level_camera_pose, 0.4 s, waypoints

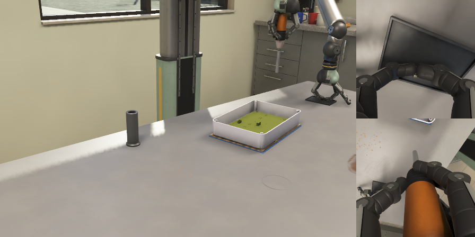R 404 195 1443, -4 100 3, -93 -5 37, 29, tips 0 -19 144, 23 6 146, 0 28 145, -23 6 146. L 669 510 1593, 0 100 0, -90 0 44, 0, tips 0 9 130, 23 -102 129, 0 -6 132, -23 -100 131. Base. Camera 514, 0 35 94, 100 -1 0
R601549611496600503407495537029t500500500i500500500m500500500r500500500 L667627648500600500410500544000t500500500i500500500m500500500r500500500 B500500500

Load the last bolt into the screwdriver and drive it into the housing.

R601549611496600503407495537015t500524489i500490495m500479492r500492496 L667626648t500498497i500506505m500506496r500505504
